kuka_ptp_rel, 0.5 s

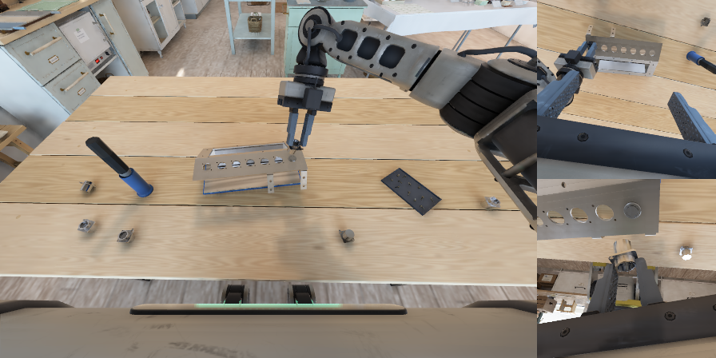R joints 83 19 -81 69 -71 106 -137, 439 -68 194, -48 12 -87, 14 -97 -22, 24. L joints 136 12 -93 63 -51 115 -121, 400 52 528, 0 0 -100, 0 100 0, 110. Torso joints 398. Base. Head 0 55. Camera 112 0 500, 57 0 -82, 0 -100 0

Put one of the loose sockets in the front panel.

R: PTP_REL {A1 0.33, A2 -12.08, A3 -6.04, A4 -18.72, A5 3.00, A6 1.91, A7 -4.81}
R: GRIP(0.4)
L: PTP_REL {A1 0.24, A2 -0.36, A3 -0.03, A4 -0.99, A5 0.05, A6 0.50, A7 -0.45}
SET_torso({t1 -3.5})
